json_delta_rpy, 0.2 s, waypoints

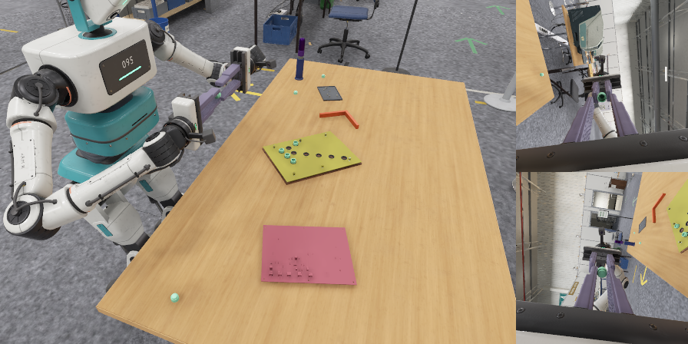R 430 -17 361, 0 100 0, 0 0 -100, 19. L 430 26 361, 0 -100 0, 0 0 100, 32. Base. Camera 824 -743 783, -27 72 -64, 94 35 0

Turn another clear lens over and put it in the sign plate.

{"right": {"grip": 0.11}, "left": {"position": {"x": 0.1, "y": -6.0, "z": 0.0}, "grip": 0.22}}
